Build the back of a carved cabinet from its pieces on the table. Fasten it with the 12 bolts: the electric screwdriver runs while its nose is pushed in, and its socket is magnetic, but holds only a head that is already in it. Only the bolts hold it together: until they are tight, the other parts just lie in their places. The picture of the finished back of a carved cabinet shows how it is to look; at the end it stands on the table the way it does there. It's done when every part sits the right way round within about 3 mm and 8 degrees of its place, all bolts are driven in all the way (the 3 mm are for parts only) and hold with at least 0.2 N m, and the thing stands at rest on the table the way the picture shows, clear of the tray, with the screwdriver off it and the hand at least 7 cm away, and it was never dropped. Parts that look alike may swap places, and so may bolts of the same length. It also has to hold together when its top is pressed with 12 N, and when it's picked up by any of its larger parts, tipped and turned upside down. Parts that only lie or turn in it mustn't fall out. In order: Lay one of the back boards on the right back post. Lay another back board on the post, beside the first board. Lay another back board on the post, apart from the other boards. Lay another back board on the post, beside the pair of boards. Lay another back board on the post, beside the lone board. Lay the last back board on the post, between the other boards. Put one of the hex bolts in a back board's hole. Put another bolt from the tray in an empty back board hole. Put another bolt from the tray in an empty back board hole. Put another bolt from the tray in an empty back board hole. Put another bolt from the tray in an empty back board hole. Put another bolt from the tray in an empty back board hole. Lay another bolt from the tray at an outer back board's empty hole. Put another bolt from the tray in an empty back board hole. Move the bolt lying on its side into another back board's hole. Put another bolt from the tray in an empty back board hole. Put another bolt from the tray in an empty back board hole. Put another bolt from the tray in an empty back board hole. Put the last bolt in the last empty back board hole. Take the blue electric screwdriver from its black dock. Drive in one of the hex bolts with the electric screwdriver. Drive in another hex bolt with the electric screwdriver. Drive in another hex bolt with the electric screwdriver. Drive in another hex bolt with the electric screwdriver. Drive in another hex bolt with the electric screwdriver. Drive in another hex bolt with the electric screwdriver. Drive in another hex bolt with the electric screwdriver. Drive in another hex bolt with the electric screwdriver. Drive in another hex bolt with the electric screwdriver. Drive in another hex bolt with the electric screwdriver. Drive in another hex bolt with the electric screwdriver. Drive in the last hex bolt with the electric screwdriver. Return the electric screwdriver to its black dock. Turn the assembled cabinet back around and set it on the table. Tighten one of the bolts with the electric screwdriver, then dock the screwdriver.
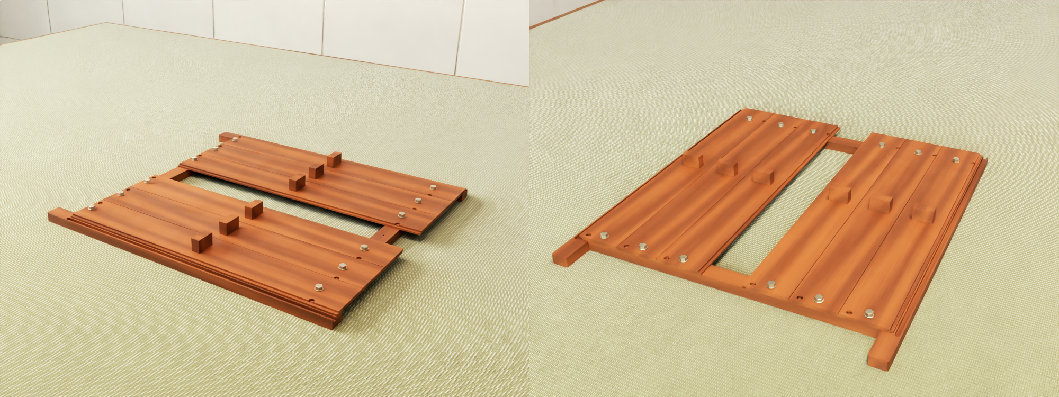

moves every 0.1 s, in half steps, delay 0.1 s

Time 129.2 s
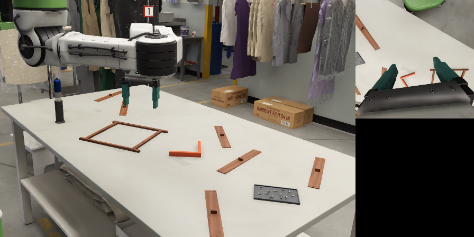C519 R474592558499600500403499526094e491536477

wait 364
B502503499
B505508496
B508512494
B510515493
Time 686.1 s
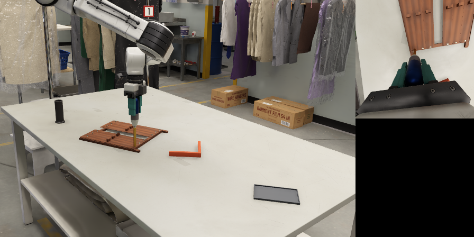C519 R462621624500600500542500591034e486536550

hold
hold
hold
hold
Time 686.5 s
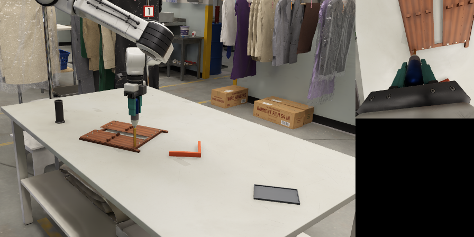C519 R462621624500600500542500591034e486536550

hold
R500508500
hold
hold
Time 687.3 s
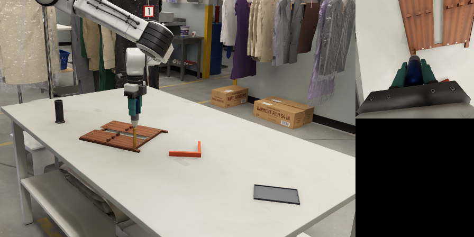C519 R462621624500600500541500591034e486536550

hold
hold
hold
hold
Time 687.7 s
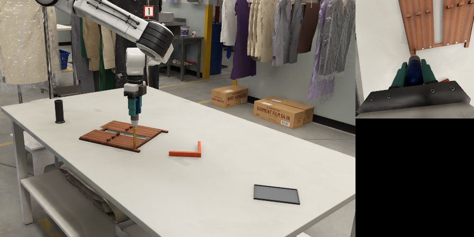C519 R462621624500600500542500591034e486536550

hold
hold
hold
hold
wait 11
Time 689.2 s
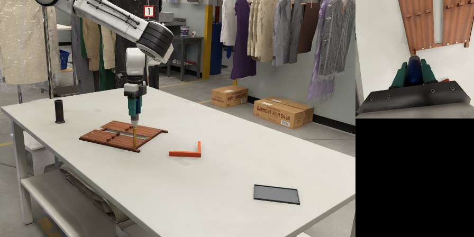C519 R462621624500600500542500591034e486536550

R500508500
R500506500
hold
hold
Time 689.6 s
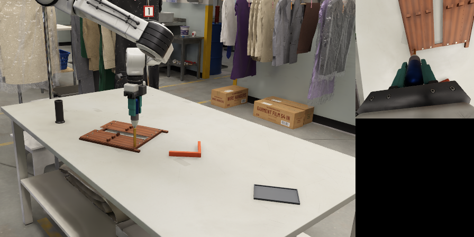C519 R462621624500600500542500591034e486536550

hold
hold
hold
hold
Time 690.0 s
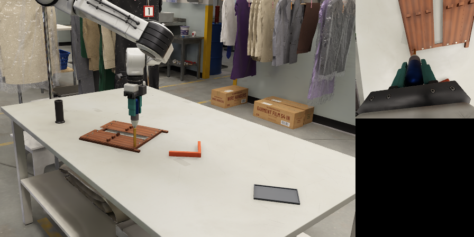C519 R462621624500600500542500591034e486536549

hold
hold
hold
hold
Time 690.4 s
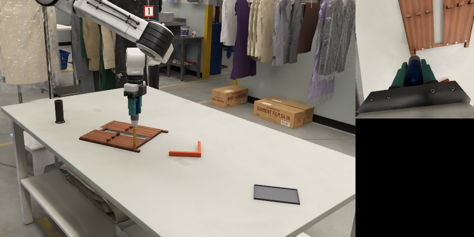C519 R462621624500600500542500591034e486536549

hold
hold
hold
hold
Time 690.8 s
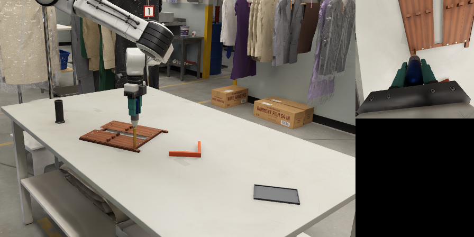C519 R462621624500600500542500591034e486536549

hold
hold
hold
hold
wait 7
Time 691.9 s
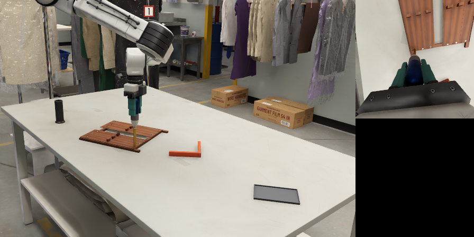C519 R462621624500600500542500591034e486536549

hold
hold
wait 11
R502504501500500500500
R503504504497500501500
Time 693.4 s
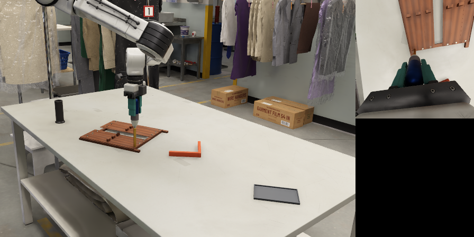C519 R462621624500600500542500591034e486536549

R507502508494500503500
R511502513489500508500e503508529
R521506524481500515500
R529510535471500521500
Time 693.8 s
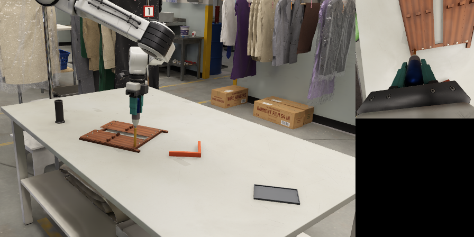C519 R464621626496600495542506591034e487536553

R533514540467500524500
R532516539469500520500
R526512532476500517500
R519506524484500510500
